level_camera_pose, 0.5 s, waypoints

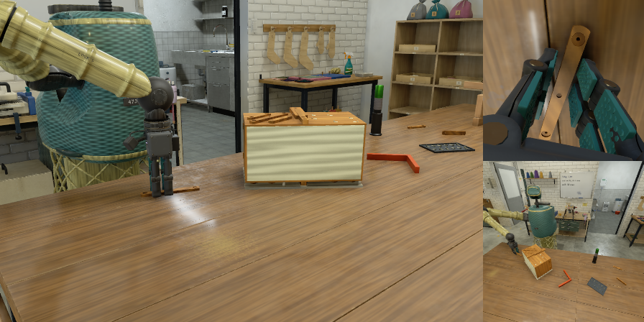R -206 367 1006, 0 100 1, -31 -1 95, 25. Base. Camera 387, 0 29 96, 100 1 0
R449592502500600501469499595025 B500500500

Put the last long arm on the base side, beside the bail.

R449589502500600500469500595000
